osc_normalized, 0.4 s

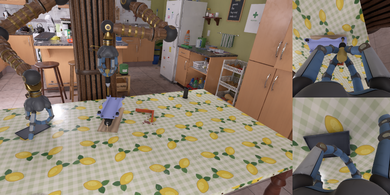R 549 -414 786, 0 0 -100, 25 97 0, 0, tips 0 -8 162, 135 0 166, 0 8 162, -140 0 163. L 437 -2 1028, 4 -2 -100, -95 -30 -3, 24, tips 0 27 177, 22 -1 178, 0 -16 177, -20 -1 178. Base. Camera 1577 -231 1394, -83 37 -42, 38 92 6

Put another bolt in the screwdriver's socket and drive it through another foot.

[0.000, 0.000, 0.000, 0.000, 0.000, 0.000, 1.00, 0.000, 0.000, 0.000, 0.000, 0.000, 0.000, 0.000, 0.000, 0.000, 0.000, 0.000, 0.000, 0.000, 0.000, 0.000, 0.000, 0.000, 0.000, 0.91, 0.000, 0.000, 0.000, 0.000, 0.000, 0.000, 0.000, 0.000, 0.000, 0.000, 0.000, 0.000, 0.000, 0.000, 0.000]
